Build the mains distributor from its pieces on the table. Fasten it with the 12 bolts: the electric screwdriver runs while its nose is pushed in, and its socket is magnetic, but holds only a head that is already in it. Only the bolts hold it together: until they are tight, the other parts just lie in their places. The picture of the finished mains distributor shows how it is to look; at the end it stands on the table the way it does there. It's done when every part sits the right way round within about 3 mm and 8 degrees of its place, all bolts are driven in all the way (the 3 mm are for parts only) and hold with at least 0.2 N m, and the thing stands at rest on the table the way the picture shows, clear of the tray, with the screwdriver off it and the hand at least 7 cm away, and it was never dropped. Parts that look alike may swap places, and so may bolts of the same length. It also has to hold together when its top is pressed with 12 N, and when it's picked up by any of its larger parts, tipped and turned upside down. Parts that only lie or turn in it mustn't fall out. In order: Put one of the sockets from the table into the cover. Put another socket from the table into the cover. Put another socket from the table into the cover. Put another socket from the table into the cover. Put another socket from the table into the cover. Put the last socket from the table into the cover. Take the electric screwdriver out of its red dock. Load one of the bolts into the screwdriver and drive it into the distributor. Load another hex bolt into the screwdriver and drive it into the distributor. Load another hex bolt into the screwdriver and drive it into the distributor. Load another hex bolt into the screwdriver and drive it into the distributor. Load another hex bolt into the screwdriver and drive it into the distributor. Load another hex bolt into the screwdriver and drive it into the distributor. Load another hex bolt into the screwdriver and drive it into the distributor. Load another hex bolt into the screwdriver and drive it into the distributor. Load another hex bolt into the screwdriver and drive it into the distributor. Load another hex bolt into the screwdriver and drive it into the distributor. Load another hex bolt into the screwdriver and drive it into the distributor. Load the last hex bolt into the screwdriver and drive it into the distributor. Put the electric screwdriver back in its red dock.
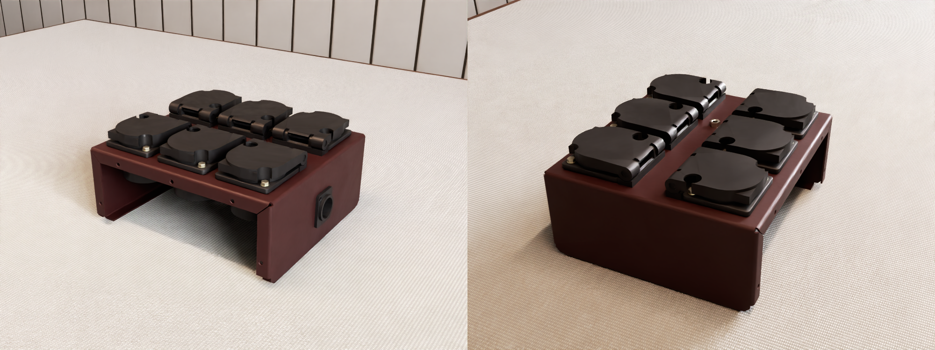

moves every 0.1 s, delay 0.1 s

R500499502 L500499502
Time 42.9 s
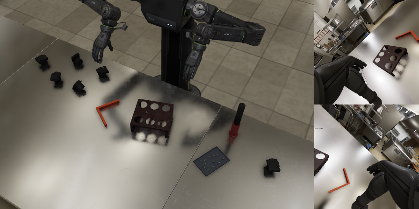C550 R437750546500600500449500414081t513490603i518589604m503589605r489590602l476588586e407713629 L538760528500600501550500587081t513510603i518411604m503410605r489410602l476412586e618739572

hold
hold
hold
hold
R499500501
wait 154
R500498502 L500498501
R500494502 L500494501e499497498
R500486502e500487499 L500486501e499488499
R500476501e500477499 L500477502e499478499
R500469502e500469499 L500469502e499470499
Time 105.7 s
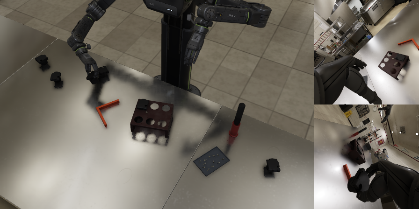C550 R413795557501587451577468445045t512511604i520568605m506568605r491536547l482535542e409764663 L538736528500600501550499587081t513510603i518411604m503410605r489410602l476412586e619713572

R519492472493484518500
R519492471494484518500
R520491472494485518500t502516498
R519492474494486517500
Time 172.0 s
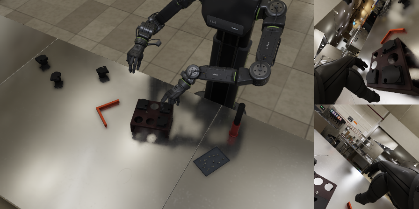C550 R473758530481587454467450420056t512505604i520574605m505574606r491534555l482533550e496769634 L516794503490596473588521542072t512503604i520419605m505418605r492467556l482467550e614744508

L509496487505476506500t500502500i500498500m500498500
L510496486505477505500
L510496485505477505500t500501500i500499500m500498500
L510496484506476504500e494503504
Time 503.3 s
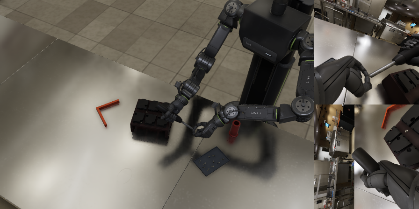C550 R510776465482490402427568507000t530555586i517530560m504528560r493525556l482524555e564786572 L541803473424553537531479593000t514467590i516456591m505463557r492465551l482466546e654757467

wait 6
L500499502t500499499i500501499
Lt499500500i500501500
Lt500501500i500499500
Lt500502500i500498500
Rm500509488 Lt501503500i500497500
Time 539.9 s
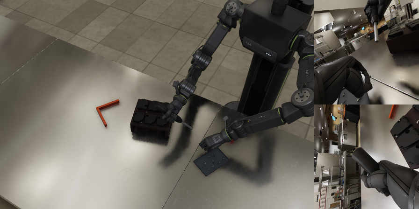C550 R512774465494476403425565488000t530555586i517530560m505528560r493525556l482524555e560786578 L554819461459590514582530548000t515467590i516457591m506464557r492465550l482466546e651742464

L503497508519485504500
L503497509519485504500
L503498509519485505500e510514500
L504498508519485505500
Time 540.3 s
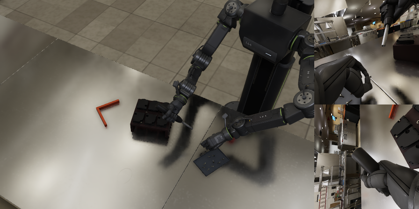C550 R512774465494476403425565488000t530555586i517530560m505528560r493525556l482524555e560786578 L555818464451583526571520568000t515467590i516457591m506464557r492465550l482466546e654744464

L504498508519484505500
L503498508520484504500
L504498509520485504500e511518502
L503498508519485504500
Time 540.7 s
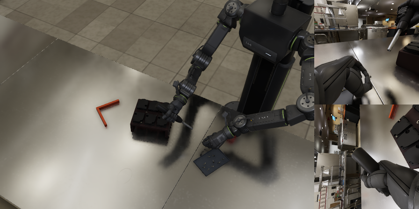C550 R512774465494476403425565488000t530555586i517530560m505528560r493525556l482524555e560786578 L555817467442574534556507583000t515467590i516457591m506464557r492465550l482466546e658748464

L504498509519485505500e515524504
L504498508518485505500
L503499509517487504500e512522506
L503498507514489503500
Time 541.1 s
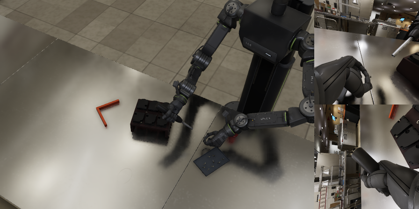C550 R512774465494476403425565488000t530555586i517530560m505528560r493525556l482524555e560786578 L556816469432563538541490591000t515467590i516457591m506464557r492465550l482466546e662755465

L502498505510492502500e507515505
L502498503506495502500
L501499502
hold
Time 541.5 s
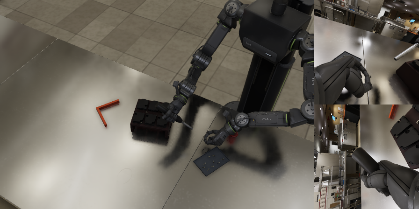C550 R512774465494476403425565488000t530555586i517530560m505528560r493525556l482524555e560786578 L556816471427557538533480592000t515467590i516457591m506464557r492465550l482466546e665760466

hold
L500499501
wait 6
Ri501507487
hold
hold
hold
hold
Li500502500
hold
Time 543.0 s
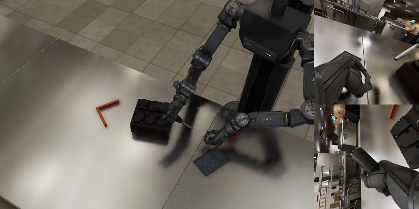C550 R512774465494476403425565488000t530555586i516530560m505528560r493525556l482524555e560786578 L556816471427556539533480592000t515467590i516457591m506464557r492465550l482466546e666761466

Lt500497499
hold
hold
Li501503498
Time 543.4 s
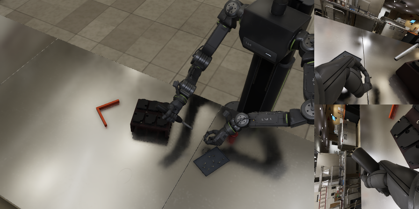C550 R512774465494476403425565488000t530555586i516530560m505528560r493525556l482524555e560786578 L556816471427556539533480592000t514467590i516457593m506464557r492465550l482466546e666761466

Rt498505497
hold
hold
hold
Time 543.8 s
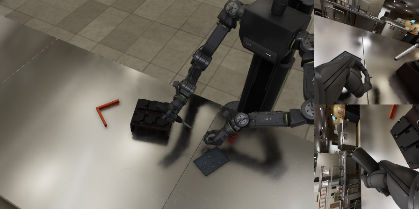C550 R512774465494476403425565488000t530555585i516530560m505528560r493525556l482524555e560786578 L556816471427556539533480592000t514467590i516457592m505464557r492465550l482466546e666761466

hold
hold
hold
Rt498504498
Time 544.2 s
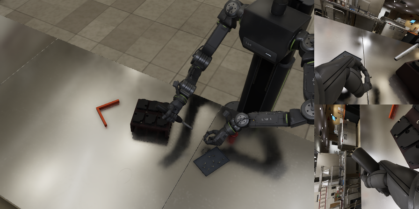C550 R512774465494476403425565488000t530555585i516530560m505528560r493525556l482524555e560786578 L556816471427556539533480592000t514467590i516457592m505464557r492465550l482466546e666761466

hold
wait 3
Lt501498499
hold
Ri502507487
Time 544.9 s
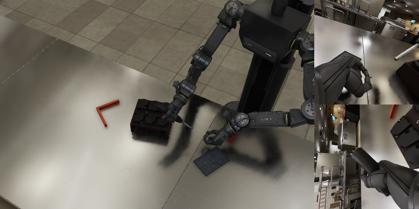C550 R512774465494476403425565488000t530555586i516530560m505528560r493525556l482524555e560786578 L556816471427556539533480592000t514467590i516457592m505464557r492465550l482466546e666761466

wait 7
L500498501
R500499501502502500500 L495494502501498500500
R499500501504504499500 L488488504502496501500
R498501501508507498500 L480482505503495502500
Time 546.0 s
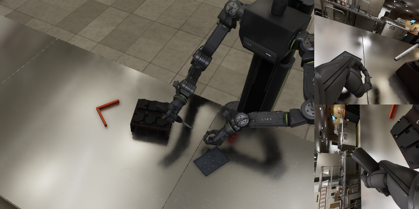C550 R512774465494476403425565489000t530555586i517530560m505528560r493525556l482524555e560786577 L556816471427556538533480592000t515467590i516457592m505464557r492465550l482466546e665761466

R497502501511510498500 L476478505503494503500e482504505
R497502501513511498500 L477479505
R497503501513511498500 L482483504501497501500
R498502500511509498500 L488488503
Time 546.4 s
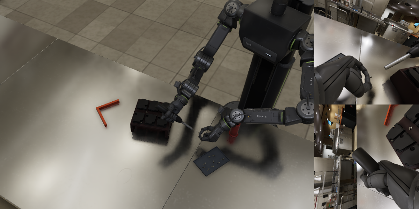C550 R510775465484487402426567503000t530555586i517530560m505528560r493525556l482524555e562786574 L549810472423553536528477593000t515467590i516457592m505464557r492465550l482466546e660761467

R498501501509507498500 L494493502500499501500
L497496501
L499497501
hold
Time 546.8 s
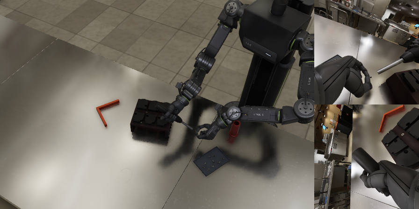C550 R509777465476497403428567516000t530555586i517530560m505528560r493525556l482524555e563784570 L545807472422552535527477594000t515467590i516457592m505464557r492465550l482466546e658761468

hold
Rt498504497
R501499501
hold
hold
Rr499512487
hold
Rt498503499
Rt499501500
Rt499500500 Lt501498499
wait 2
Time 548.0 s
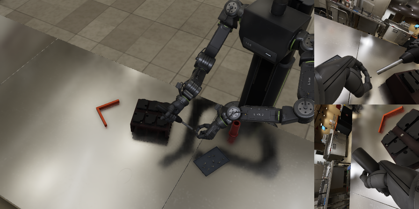C550 R509777465475498403428567517000t530553586i517530560m505528560r493525556l482524555e564784570 L545806472422552535527477594000t515467590i516457592m505464557r492465550l482466546e658761468

Ri501508487
Rr498512486
hold
hold
Rt498502499
hold
Rt498503499
Rt498503499
Rt497503499
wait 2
Rt499502499
hold
Rt500501499
hold
Rt499502499
hold
Rt498503499
hold
Rt498503498r499512486
Rt498504498 Li500503498
hold
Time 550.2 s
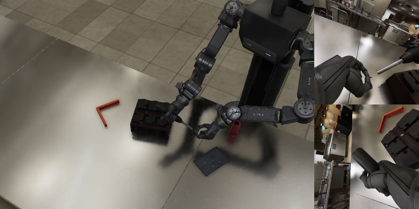C550 R509777465475498403428567517000t530554586i516530560m505528560r493525556l482524555e564784570 L545806472422552535527477594000t515467590i516457592m505464557r492465550l482466546e658761468

Rt497504498
hold
hold
Rt499502499
Rt500501499
hold
hold
Rt498502499
Rt498503499
hold
hold
Rt498503498
Rt498504498
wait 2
Rt497504497
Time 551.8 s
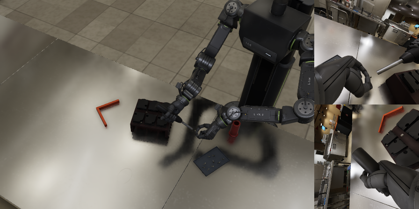C550 R509777465475498403428567517000t529554586i516530560m505528560r493525556l482524555e564784570 L545806472422552535527477594000t515467590i516457592m506464557r492465550l482466546e658761468

hold
hold
Rt499502499
Rt500501500
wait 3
Rt498502499
hold
Rt498503498
Rr499512487
L500499501502499499500
Rt498504498 L499498502504498499500
L498497502506496499500
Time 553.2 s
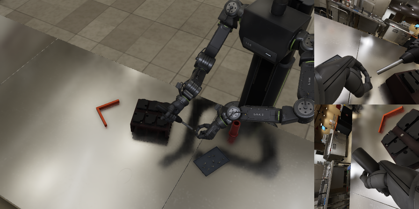C550 R509777465475498403428567517000t530554586i516530560m505528560r493525556l482524555e564784570 L545806472422552535526476594000t515467590i516457592m506464557r492465550l482466546e657761468

L497496502507495500500
Rt497504498 L496496502506496500500
L495495502
Rt498503499 L496496502502499500500
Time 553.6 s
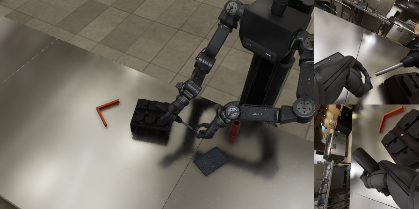C550 R509777465475498403428567517000t529554586i516530560m505528560r493525556l482524555e564784570 L544805473421550535521469593000t515467590i516457592m506464557r492465550l482466546e656760468

Rt499501499 L497496502
Rt500501499
L499497501
Rr498512486
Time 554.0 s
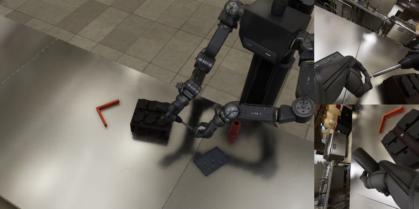C550 R509777465475498403428567517000t530553586i516530560m505528560r493525556l482524555e564784570 L543804473421550535521468592000t515467590i516457592m506464557r492465550l482466546e655760468

L500498501
Rt498502499
Rt498503499
hold
Lt500498500
hold
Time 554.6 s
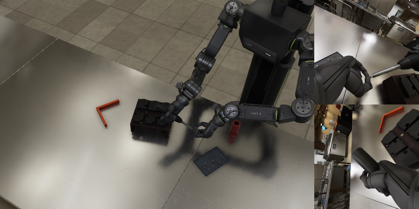C550 R509777465475498403428567517000t530553586i516530560m505528560r492525556l482524555e564784570 L542804473421550535521468592000t515467590i516457592m506464557r492465550l482466546e655760468

Lt500498499
hold
hold
Rt498504498
